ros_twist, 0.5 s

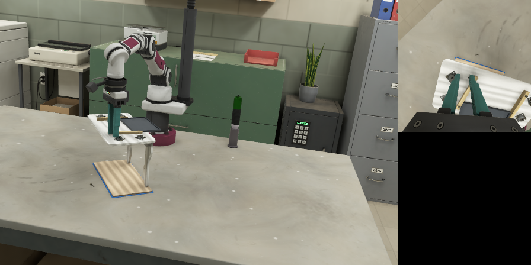R 538 2 207, 0 -1 -100, -66 -75 1, 22. Camera 1778 473 669, -94 -15 -32, -19 98 9

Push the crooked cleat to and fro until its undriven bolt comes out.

twist: {linear: {x: 0.001, y: -0.002, z: 0.000}, angular: {x: 0.00, y: 0.01, z: 0.01}}
gripper: {position: 0.009}
